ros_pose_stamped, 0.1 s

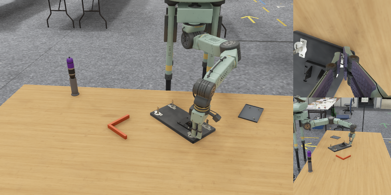R 843 10 42, -13 -3 -99, 89 -44 -11, 5. Base. Camera 1839 -108 788, -86 -9 -50, -10 99 -1
pose: {position: {x: 0.8435, y: 0.0100, z: 0.0419}, orientation: {x: -0.847, y: -0.526, z: 0.064, w: 0.023}}
gripper: {position: 0.0046}
base: {forward: 0.0000, left: 0.0000, turn_left: 0.000}

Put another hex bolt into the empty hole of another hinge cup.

pose: {position: {x: 0.8421, y: 0.0089, z: 0.0419}, orientation: {x: -0.847, y: -0.527, z: 0.064, w: 0.022}}
gripper: {position: 0.0000}
base: {forward: 0.0000, left: -0.0002, turn_left: 0.000}
